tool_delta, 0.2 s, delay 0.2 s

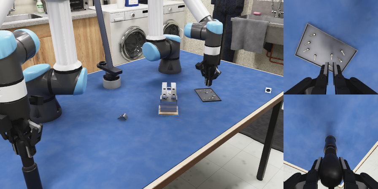R -315 415 546, 0 100 0, 95 0 -32, 35. L 339 520 1221, 0 100 0, -56 0 83, 9. Camera 592, -1 44 90, 100 1 0

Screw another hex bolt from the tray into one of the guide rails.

R500500500500500500490 L495501519500499501501
